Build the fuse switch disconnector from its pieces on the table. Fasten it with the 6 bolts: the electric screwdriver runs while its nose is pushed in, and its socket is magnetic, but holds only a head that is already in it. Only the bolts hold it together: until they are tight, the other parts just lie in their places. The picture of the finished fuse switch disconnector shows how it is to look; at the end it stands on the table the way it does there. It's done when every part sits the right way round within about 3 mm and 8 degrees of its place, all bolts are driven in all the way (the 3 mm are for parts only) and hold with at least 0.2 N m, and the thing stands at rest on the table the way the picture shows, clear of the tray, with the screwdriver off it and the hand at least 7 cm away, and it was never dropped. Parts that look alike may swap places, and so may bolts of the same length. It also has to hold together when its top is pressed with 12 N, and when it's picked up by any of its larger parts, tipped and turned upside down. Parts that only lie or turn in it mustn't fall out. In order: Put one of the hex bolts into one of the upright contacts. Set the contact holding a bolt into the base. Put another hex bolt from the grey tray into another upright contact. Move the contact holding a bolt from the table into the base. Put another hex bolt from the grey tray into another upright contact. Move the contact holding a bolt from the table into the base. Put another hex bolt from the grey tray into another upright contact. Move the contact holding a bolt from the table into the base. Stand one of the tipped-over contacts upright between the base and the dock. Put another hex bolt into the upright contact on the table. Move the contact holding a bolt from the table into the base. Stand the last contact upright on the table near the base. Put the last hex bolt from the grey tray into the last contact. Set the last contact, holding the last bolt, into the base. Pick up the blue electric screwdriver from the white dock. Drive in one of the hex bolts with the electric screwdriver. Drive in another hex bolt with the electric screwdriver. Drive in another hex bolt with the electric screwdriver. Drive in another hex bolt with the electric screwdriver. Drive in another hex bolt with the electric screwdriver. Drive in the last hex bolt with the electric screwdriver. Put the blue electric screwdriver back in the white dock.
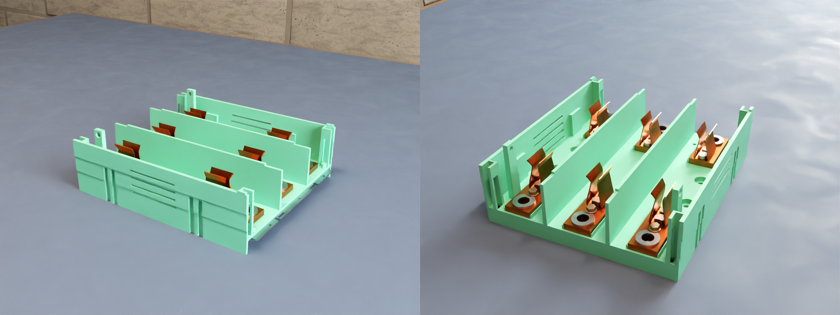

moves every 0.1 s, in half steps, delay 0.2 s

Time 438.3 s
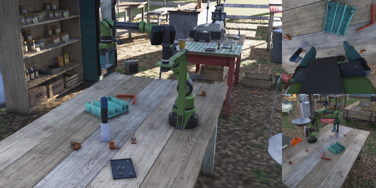C519 R456616700501600500534500594094e532568686

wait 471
R501500496
R504502487499500499500
R508504469498502496460
R514510442497504492460
R519514416497504489460
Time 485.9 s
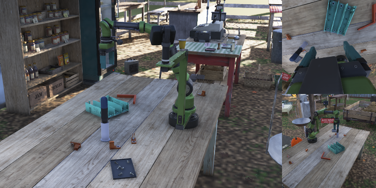C519 R456616698501600499535500594094e532568686

R525516405495506487500
R526516400494506486500
R529518400493506485460
R529520400493506485462
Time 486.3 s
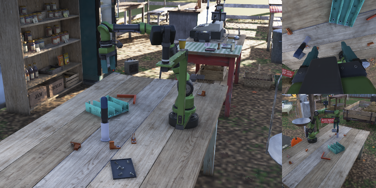C519 R461619680510599496538500592073e533567682

R529520400491508483500
R526518400491508483500
R527518402493506482500
R529520400491506483500
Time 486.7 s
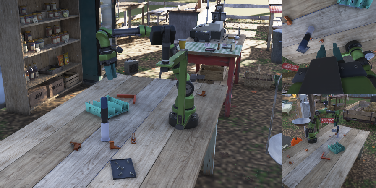C519 R467623659521597490543500590027e532568678

R527522399491508483500
R526524400490508482500
R527524399490508482500
R527526399488508483500
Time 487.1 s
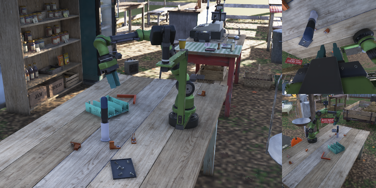C519 R472628637533593483548499588027e528570673

R527526402488508483500
R526528403488508483500
R525532402488508483500
R523534403488508483500
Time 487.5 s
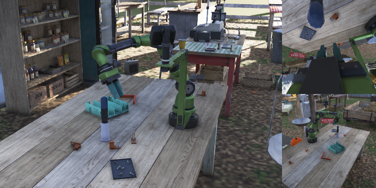C519 R477633618542587475552499585027e523574667

R523534403488508483500
R525534405487510485500
R525536405487510485500
R523540406487508485500
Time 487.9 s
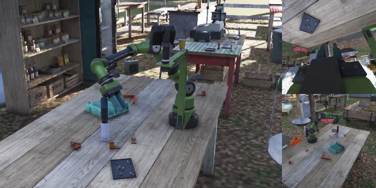C519 R483641594552578465557499582027e517580659

R523546409487508485500
R521550412488508486500
R518554412487508488500
R518558415487508488500
